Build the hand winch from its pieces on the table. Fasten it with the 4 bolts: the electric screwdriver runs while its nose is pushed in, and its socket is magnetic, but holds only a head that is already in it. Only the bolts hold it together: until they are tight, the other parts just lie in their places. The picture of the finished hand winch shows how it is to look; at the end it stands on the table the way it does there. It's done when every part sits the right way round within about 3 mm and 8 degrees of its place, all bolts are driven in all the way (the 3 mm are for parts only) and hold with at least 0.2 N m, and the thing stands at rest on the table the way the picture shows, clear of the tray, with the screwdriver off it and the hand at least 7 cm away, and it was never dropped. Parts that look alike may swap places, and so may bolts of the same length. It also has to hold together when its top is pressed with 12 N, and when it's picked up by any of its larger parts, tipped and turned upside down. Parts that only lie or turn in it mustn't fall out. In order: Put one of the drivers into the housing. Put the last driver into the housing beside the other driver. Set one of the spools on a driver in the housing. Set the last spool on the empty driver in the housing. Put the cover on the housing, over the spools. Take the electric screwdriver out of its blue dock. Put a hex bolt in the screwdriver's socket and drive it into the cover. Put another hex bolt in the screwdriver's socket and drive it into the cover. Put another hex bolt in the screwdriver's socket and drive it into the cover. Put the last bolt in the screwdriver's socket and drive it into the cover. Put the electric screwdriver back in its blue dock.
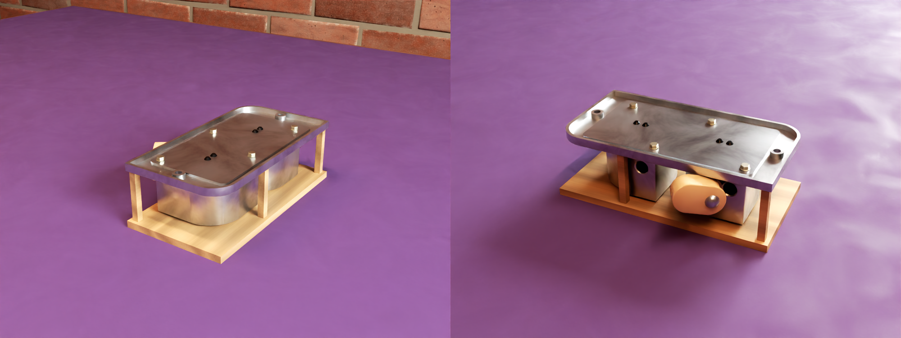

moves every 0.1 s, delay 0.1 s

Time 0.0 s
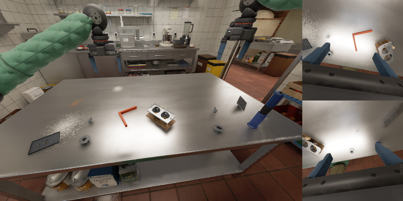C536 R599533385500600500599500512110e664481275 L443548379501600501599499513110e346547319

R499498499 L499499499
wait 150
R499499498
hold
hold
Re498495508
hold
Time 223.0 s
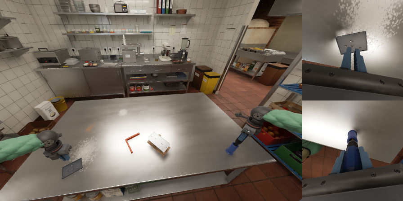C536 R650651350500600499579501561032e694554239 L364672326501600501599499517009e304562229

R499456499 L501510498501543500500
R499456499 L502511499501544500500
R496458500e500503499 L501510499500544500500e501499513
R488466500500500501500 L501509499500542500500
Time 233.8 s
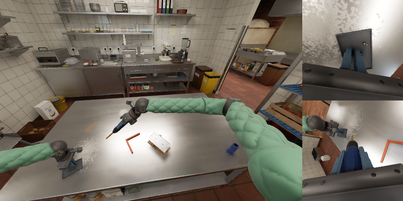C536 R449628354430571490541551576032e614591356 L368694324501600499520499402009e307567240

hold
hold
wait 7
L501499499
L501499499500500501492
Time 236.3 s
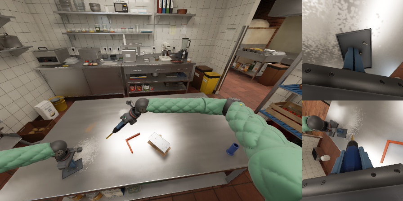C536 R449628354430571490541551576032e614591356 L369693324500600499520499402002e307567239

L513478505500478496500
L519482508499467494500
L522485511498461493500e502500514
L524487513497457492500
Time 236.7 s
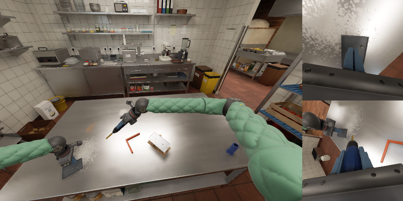C536 R449628354430571490541551576032e614591356 L372686326505600500542498409002e306566237

L525486513496455492500
L526486512494454491500e503502517
L526486513493455491500
L524486513492456491500
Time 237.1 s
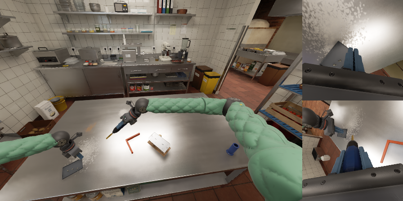C536 R449628354430571490541551576032e614591356 L384680332518598502591484462002e307566242

L524487512491456491500
L525488512489456491500e504501518
L525487511488457491500
L525486512487458490500
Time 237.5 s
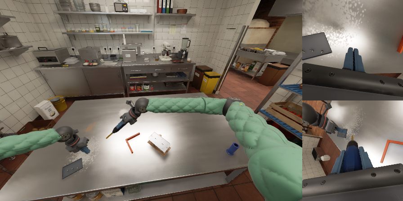C536 R449629354430571490541551576032e614592356 L394675338529596504591471530002e308567246

L525487511486458490500e504503518
L525486512484458490500
L525485512483459490500
L524485512482460490500
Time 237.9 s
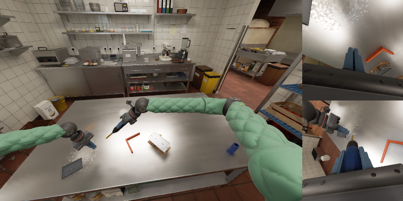C536 R449628354430571490541551576032e614591356 L403670343539592506557471577002e309566252

L523487511482463491500e505501518
L519489509485469492500
L513493505490480495500
L507496502495490497500
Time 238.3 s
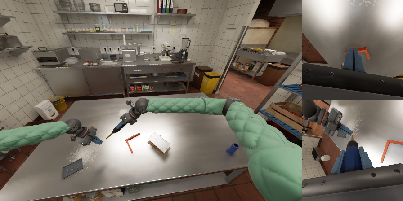C536 R449629354430571490541551576032e614592355 L414665348549587507496494600002e310568256

hold
hold
hold
hold
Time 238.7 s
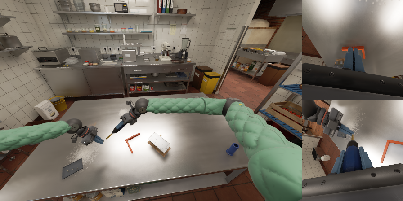C536 R449629354430571490541551576032e614592356 L415664349551586508487499599002e310568257

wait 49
R500499499
R498500498
R497501498
R497501498
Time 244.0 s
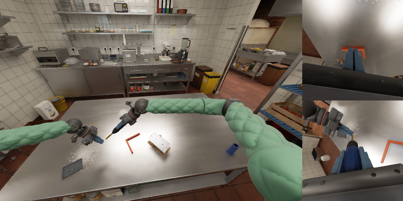C536 R448629354430571490541551576032e613592356 L415664349551586508487499599002e310568257

R497501498
R497501498
R498502498
R498502499
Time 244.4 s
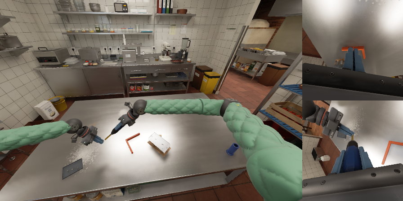C536 R446631353430571490541550576032e612593356 L415664349551586508487499599002e311568257

R497502499
R497502498
R497502498
R498501499 L501498499
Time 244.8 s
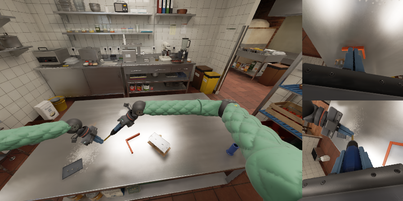C536 R445633353430571490541551576032e610594356 L415664349551586508487499599002e311568257

R499500499
R500500498
R500499498 L501498499
R500499499
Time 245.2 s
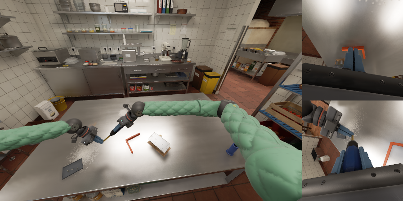C536 R444634353430571490541551576032e609595357 L415664349551586508487499599002e311568257

R499499499
R499500498
R502497499 L501497499
hold
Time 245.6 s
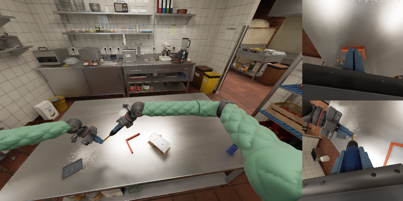C536 R443634353430571490541550576032e608596357 L415664349550586508487499599002e311568257

hold
hold
hold
R501498499
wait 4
R501497498
R499497497
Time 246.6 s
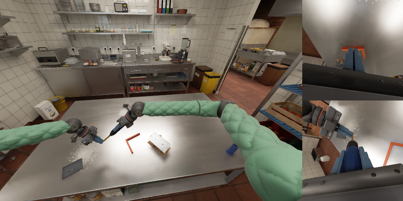C536 R444634353430571490541551576032e609596357 L415664349551586508487499599002e310568257

R499497498497503500500
R499498498491509499500
R500498498487512499500
R501498499487513500500
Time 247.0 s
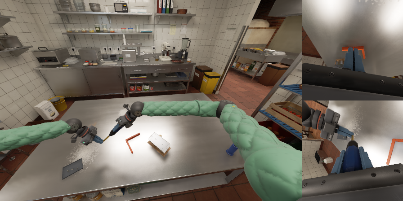C536 R443634353431571491548556568032e608596357 L415664349551586507487499599002e311568257

R501499499486514500500
R501499499486514499500
R501498499485515499500
R500498499482518499500
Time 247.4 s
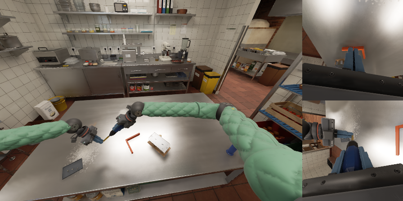C536 R443634353430571490561566544032e608600356 L415664349550586508487499599002e310568257

R500499498480521498500
R500499498479522498500
R501498499478522498500
R501498499477523498500
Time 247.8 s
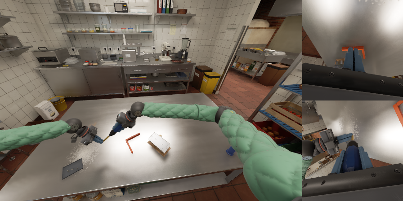C536 R443634353430571491571570507032e607605354 L415664349551586508487499599002e310568257

R501498499477523498500
R500498499478523498500
R500499499478522498500
R500498499478522498500
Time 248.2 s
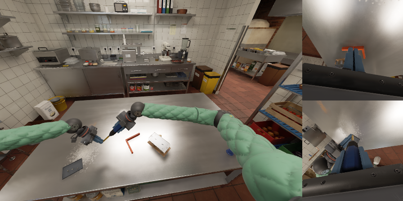C536 R443634353430571491568561459032e607611352 L415664349551586508487499599002e310568257

R501498498478522498500
R500498499479521498500
R500499499485516499500
R501498499493507500500
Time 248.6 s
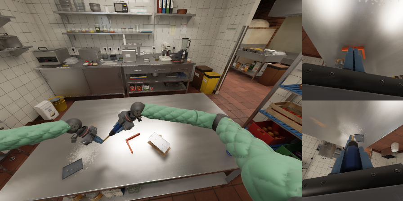C536 R443635353431571491548537420032e605616349 L415664349550586507487499599001e310568257

hold
hold
hold
Re479560471
hold
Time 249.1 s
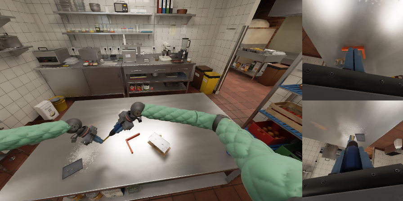C536 R443635353430571491545534417032e605617349 L415664349551586508487499599001e310568257

hold
hold
L502499499500500500514
L502499499500500500508
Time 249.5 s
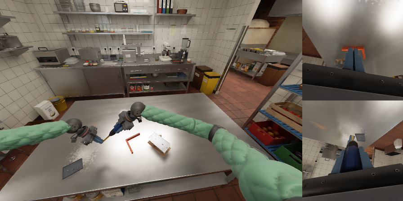C536 R443635354430571491545534418032e601632342 L415664349551586508487499599002e311568257

R500498499
hold
hold
hold
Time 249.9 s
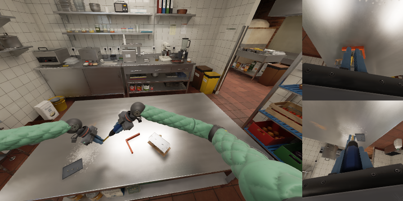C536 R443635353430571491545534418032e601633342 L415664349551586508487499599009e311568257

R502497499
R503496499
R506494499
R512489501500500500500
R519487503500500498500 L501499499501501500500
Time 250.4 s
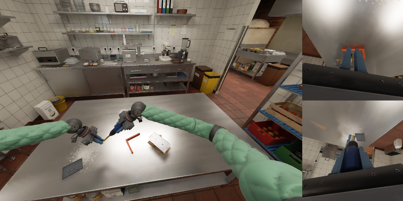C536 R444634353430571491545534418032e602632341 L415664349551586508487499599009e311568257

R531490508501500493500 L499499498503505501500
R541494514502500488500 L496501495506511503500
R548498517502500484500 L490503491511521505500
R553501519502500482500e522466509 L485505488516531507500
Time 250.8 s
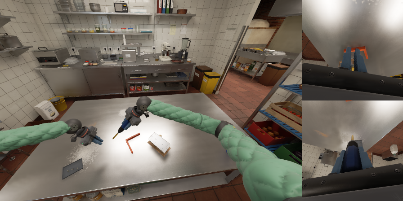C536 R458631358440580492550529418032e609625343 L413665348549587507500492600009e310568256

R556501521503500480500 L482506485519538508500
R555501521503500480500 L481507484520541509500e498499491
R554500521503500481500 L480507484520542509500
R553500520502500482500 L480507485518542509500
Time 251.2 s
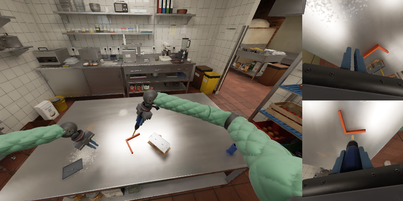C536 R481633368466594496556517419032e620611346 L405669342542591507555469578009e309569250

R552501519502500482500 L480507485517544509500
R547501518502500484500 L481506485516544508500e498498494
R537503513502500487500e507486502 L481507485514544508500
R528504510501500490500 L480506485514546509500e499499493
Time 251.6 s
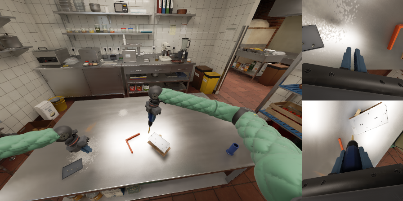C536 R500633375488599498559506419032e627601346 L397671337535593505589465528009e307567244

R519502507501500493500 L481505484513545508500
R513506503501500496500 L481508483512544508500
R507503501501500498500 L481506485511545508500
L480507485510546508500
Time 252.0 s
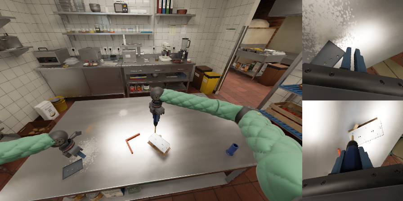C536 R509637379499600500559501419032e630598345 L388676331526596503588478458009e306567237

R501499500 L480507485508546507500
R501499500 L480507485507546507500e499498496
L480506485506546507500
R502498499 L481505486506546508500
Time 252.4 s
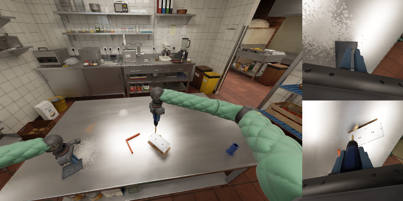C536 R509637379500600500559500419032e630597345 L378679324516599501533496406009e305565231

L481505485504545507500
L481506484503544506500
L483507486502541506500
L486508488501536506500e500498502
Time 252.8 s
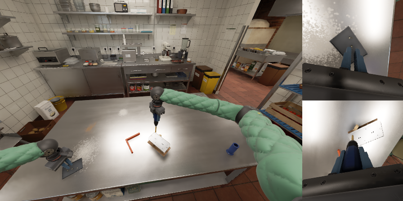C536 R509636379500600500559500419032e630597345 L369682317506600499467501406009e305565225

L490508492500525504500
L494509495500515502500
L497509496500509501500
L498506498501505501500
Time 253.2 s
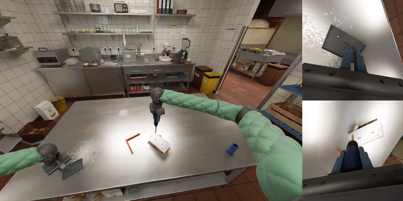C536 R509638379500600500559500419032e630598345 L365687314500600499437499422009e305566224

L499503499
L501501499
L502500499500500500500
hold
